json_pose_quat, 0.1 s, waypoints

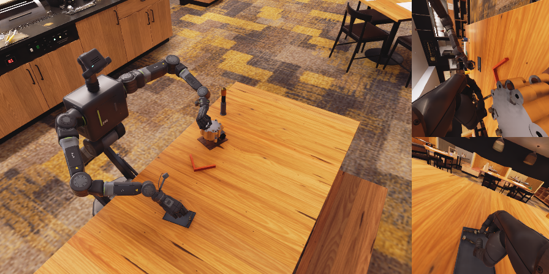R 657 -147 46, 22 30 -93, 98 -10 19, 5, tips 18 32 107, 18 62 108, 7 43 74, -10 40 66, -21 39 60. L 502 352 164, 72 -13 -68, 18 98 0, 0, tips 18 -36 106, 20 -51 108, 7 -45 63, -10 -43 56, -22 -42 51. Base. Camera 1263 -829 1383, -41 62 -67, 84 54 -2
{"right": {"position": [0.657, -0.147, 0.046], "rotation": [0.037, -0.719, -0.669, -0.185], "gripper": 0.005, "thumb": [0.018, 0.032, 0.107], "index": [0.018, 0.062, 0.108], "middle": [0.007, 0.043, 0.074], "ring": [-0.010, 0.040, 0.066], "little": [-0.021, 0.039, 0.060]}, "left": {"position": [0.502, 0.352, 0.164], "rotation": [0.401, 0.084, 0.912, -0.036], "gripper": 0.000, "thumb": [0.018, -0.036, 0.106], "index": [0.020, -0.051, 0.108], "middle": [0.007, -0.045, 0.063], "ring": [-0.010, -0.043, 0.056], "little": [-0.022, -0.042, 0.051]}, "base": [0.000, 0.000, 0.000]}

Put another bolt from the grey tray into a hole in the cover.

{"right": {"position": [0.661, -0.143, 0.033], "rotation": [0.033, -0.719, -0.668, -0.188]}, "left": {"thumb": [0.019, -0.041, 0.104], "index": [0.020, -0.047, 0.105], "little": [-0.021, -0.042, 0.051]}, "base": [0.000, 0.001, -0.001]}
